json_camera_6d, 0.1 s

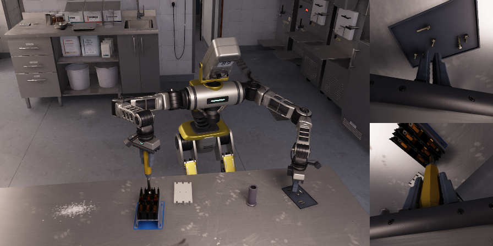R -157 164 1454, 0 87 49, -82 -28 50, 30. L 512 305 1625, 0 87 49, -22 47 -85, 7. Base. Camera 1864, 0 -87 -49
{"right": {"position": [-0.157, 0.164, 1.454], "rotation": [-0.572, 0.398, -0.717, -0.820, -0.278, 0.500], "gripper": 0.030}, "left": {"position": [0.512, 0.305, 1.625], "rotation": [0.976, 0.109, -0.189, -0.218, 0.474, -0.853], "gripper": 0.007}, "base": [0.000, 0.000, 0.000]}

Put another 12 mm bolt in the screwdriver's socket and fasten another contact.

{"right": {"position": [-0.157, 0.169, 1.456], "rotation": [-0.572, 0.399, -0.716, -0.820, -0.279, 0.500], "gripper": 0.000}, "left": {"position": [0.513, 0.305, 1.625], "rotation": [0.976, 0.109, -0.188, -0.218, 0.473, -0.853], "gripper": 0.008}, "base": [0.000, 0.000, 0.000]}
